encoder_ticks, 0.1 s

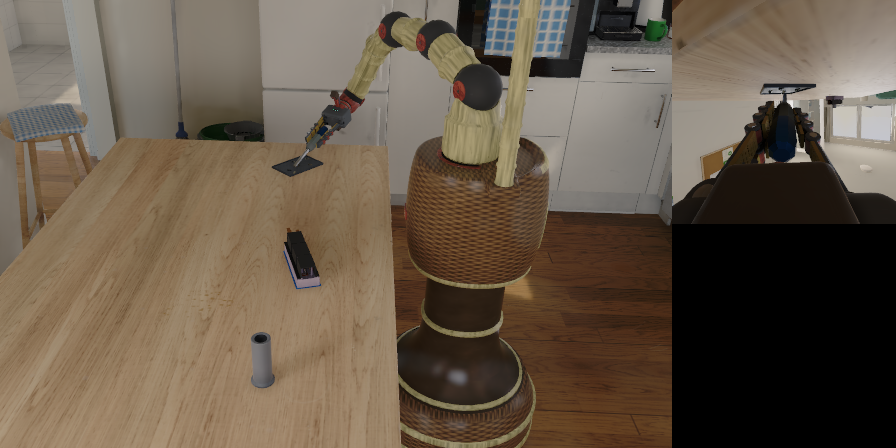R joints 62 70 14 59 53 95 30, 498 -405 56, 45 84 -30, -88 47 0, 29. Torso joints 216. Base. Camera 330 1735 944, 4 -87 -49, -100 -5 1
2751,2842,2210,2714,2647,3126,2389,29,216,0,0,2048

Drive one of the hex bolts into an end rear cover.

2752,2840,2211,2717,2646,3125,2387,15,216,0,0,2048
